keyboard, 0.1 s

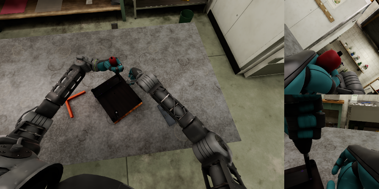R -80 644 348, -49 87 0, 2 1 100, 6, tips 18 32 107, 18 63 107, 7 43 74, -10 40 66. L -98 503 309, 68 -3 -73, -73 4 -68, 0, tips 35 -61 104, 20 -36 71, 5 -35 70, -9 -32 64. Base. Camera 739, 0 93 36, 100 0 0

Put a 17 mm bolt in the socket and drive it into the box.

R> x1 L> d2 r1 w1
